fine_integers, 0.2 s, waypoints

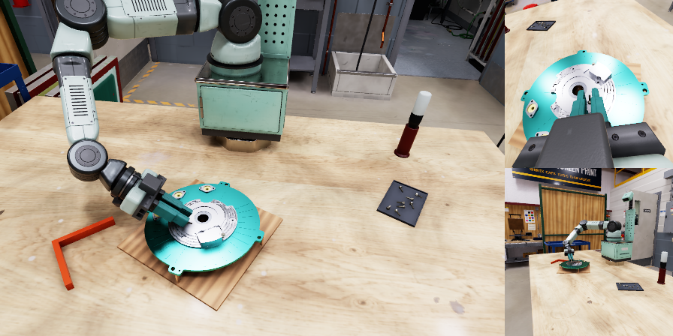R 453 -77 77, 6 84 -54, 100 -7 0, 12. Camera 916 107 600, -78 -6 -62, -11 99 3
45265,-7675,7681,-16860,-15620,-9181,1215

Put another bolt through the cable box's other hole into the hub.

45257,-7961,7525,-15660,-14499,-10286,1215
